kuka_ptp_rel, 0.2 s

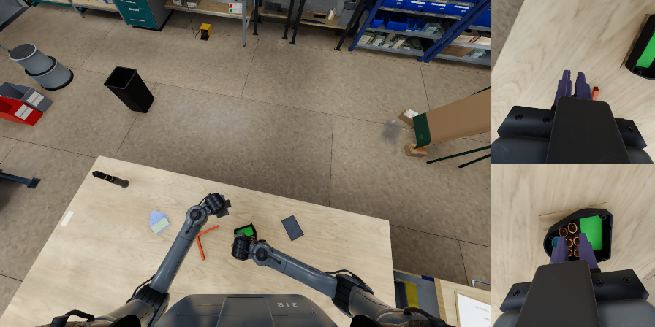R joints -5 17 -68 98 -10 -80 -29, 145 16 76, 1 1 -100, 96 29 1, 21. L joints -13 9 -21 100 -31 -80 -20, 311 110 98, 4 -5 -100, -95 -30 -3, 11. Torso joints 623. Base. Head 0 69. Camera 216 0 970, 36 0 -93, 0 -100 0

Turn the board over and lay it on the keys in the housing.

R: PTP_REL {A1 -0.19, A2 -0.01, A3 0.20, A4 0.85, A5 -0.16, A6 -0.79, A7 -0.02}
